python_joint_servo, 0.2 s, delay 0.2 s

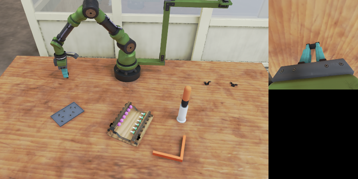R joints 52 32 -34 114 13 49 -40, 68 -377 36, 0 0 -100, 96 28 0, 20. Camera 1109 109 884, -74 -4 -68, -6 100 0
arm.servo_j([0.901, 0.553, -0.592, 1.989, 0.225, 0.856, -0.701])
arm.gripper.move(0.020)

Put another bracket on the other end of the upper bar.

arm.servo_j([0.779, 0.373, -0.517, 2.057, 0.016, 0.911, -0.917])
arm.gripper.move(0.009)
